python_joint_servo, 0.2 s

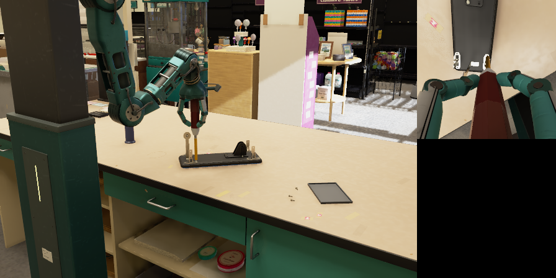R joints 14 3 126 22 -93 152, 420 -44 170, 2 -1 -100, -93 -37 -1, 24, tips 0 -19 151, 21 12 151, -15 9 151. Torso joints 728. Base. Camera -717 -969 543, 76 58 -28, 60 -80 -1
arm.servo_j([0.246, 0.052, 2.196, 0.379, -1.628, 2.656])
arm.gripper.move(0.024)
arm.move_thumb(0.000, -0.019, 0.151)
arm.move_index(0.021, 0.012, 0.151)
arm.move_middle(-0.015, 0.009, 0.151)
torso.move(0.728)
base.move(0.000, 0.000, 0.000)

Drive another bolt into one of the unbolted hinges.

arm.servo_j([0.245, 0.050, 2.189, 0.378, -1.620, 2.653])
arm.gripper.move(0.008)
arm.move_thumb(0.002, -0.005, 0.144)
arm.move_index(-0.018, 0.002, 0.127)
arm.move_middle(0.013, 0.003, 0.136)
